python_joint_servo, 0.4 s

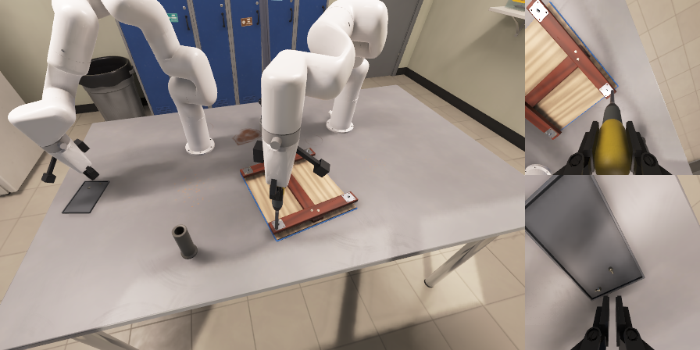R joints -33 15 -36 133 6 45 -31, 192 -721 56, -13 12 -99, -68 -73 0, 8. L joints 42 44 -2 54 2 81 103, 561 -116 222, 1 -1 -100, 89 -46 1, 34. Camera 940 -231 658, -69 14 -71, 22 98 -2
right.servo_j([-0.582, 0.253, -0.635, 2.313, 0.101, 0.779, -0.541])
right.gripper.move(0.008)
left.servo_j([0.741, 0.773, -0.031, 0.943, 0.029, 1.417, 1.806])
left.gripper.move(0.034)

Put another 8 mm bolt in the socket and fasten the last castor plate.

right.servo_j([-0.619, 0.312, -0.573, 2.276, 0.085, 0.731, -0.802])
right.gripper.move(0.009)
left.servo_j([0.742, 0.777, -0.030, 0.936, 0.030, 1.420, 1.807])
left.gripper.move(0.000)
